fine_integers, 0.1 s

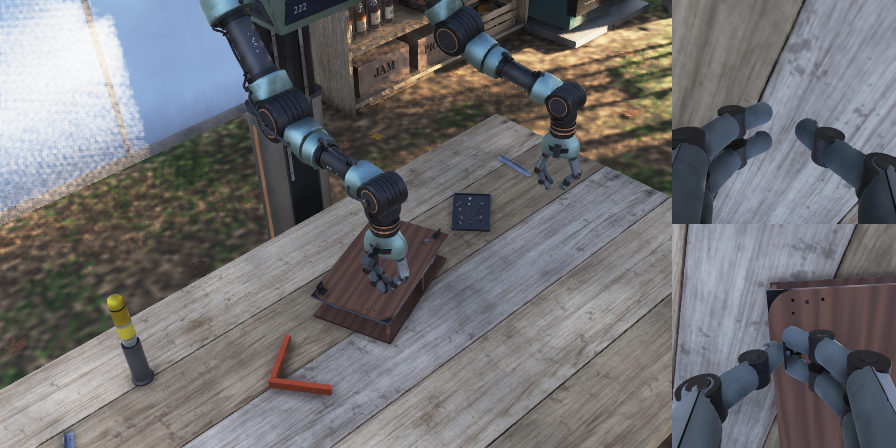R 591 -248 905, 0 0 -100, -93 -36 0, 0, tips 0 -8 146, 12 7 147, -12 7 147. L 560 337 842, 0 0 -100, 92 39 0, 16, tips 0 17 145, 12 -16 147, -12 -16 146. Base. Camera 1482 -993 2012, -64 45 -63, 63 78 -8
59078,-24784,90455,25907,-17767,-45,0,0,-760,14583,1152,713,14695,-1152,715,14696,56027,33744,84223,-17326,-26187,-16,1596,0,1692,14516,1151,-1635,14706,-1152,-1594,14626,0,0,0

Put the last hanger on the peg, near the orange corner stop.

59102,-24822,89525,25908,-17767,-40,0,0,-397,14462,1152,383,14576,-1151,385,14577,56082,33807,83165,-17323,-26202,-21,1610,0,1696,14510,1151,-1673,14706,-1152,-1603,14621,0,-4,2
